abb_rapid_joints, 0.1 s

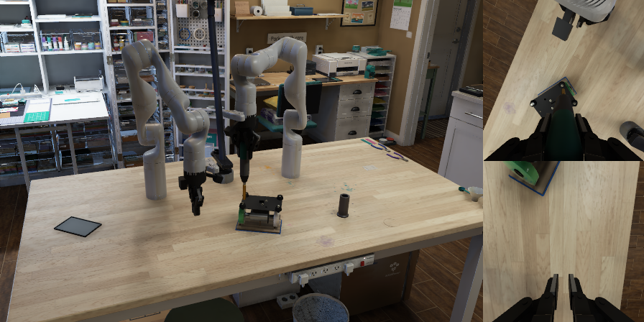R joints -13 32 -32 98 20 56 64, 503 -263 161, 0 0 -100, 100 1 0, 15. L joints 35 34 -22 60 12 88 8, 437 -60 316, 0 0 -100, -89 -47 0, 36. Camera 1773 -578 891, -86 33 -39, 35 94 1
T_ROB_R: MoveAbsJ [-13.0,31.8,-32.2,98.2,20.0,55.7,63.6], vmax, fine, tool0;
T_ROB_R: g_MoveTo 15.0;
T_ROB_L: MoveAbsJ [35.0,34.5,-22.2,59.7,12.3,87.7,8.4], vmax, fine, tool0;
T_ROB_L: g_MoveTo 35.8;

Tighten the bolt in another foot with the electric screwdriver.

T_ROB_L: MoveAbsJ [35.5,35.5,-22.0,57.7,12.6,88.5,8.5], vmax, fine, tool0;
T_ROB_L: g_MoveTo 0.2;
